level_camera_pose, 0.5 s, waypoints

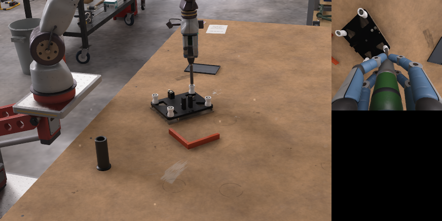R 73 732 1868, 3 100 -2, 8 2 100, 2, tips 21 -7 144, 18 11 145, -18 6 145, -18 -6 145. Base. Camera 928, -2 46 89, 100 4 0
R518683717503600498508502600002t500500500i500500500m500500500r500500500 B500500500

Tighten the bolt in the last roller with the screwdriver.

R518682716502600498508502600000t497521487i500466478m500471480r500532478
